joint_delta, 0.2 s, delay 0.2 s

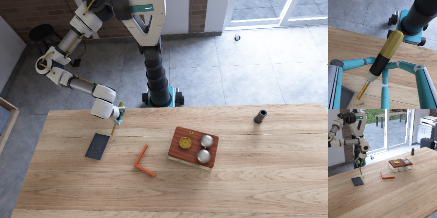R joints 60 48 -78 117 86 -101 -4, 388 -195 831, -37 -5 -93, 26 95 -16, 18, tips 0 -24 198, 3 11 195, -4 11 195. Torso joints 393. Base. Camera 908 167 1808, -49 -9 -86, -2 100 -9

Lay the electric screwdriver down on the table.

R504501505508497504515503t500533488i479479487m522480487 B500500500
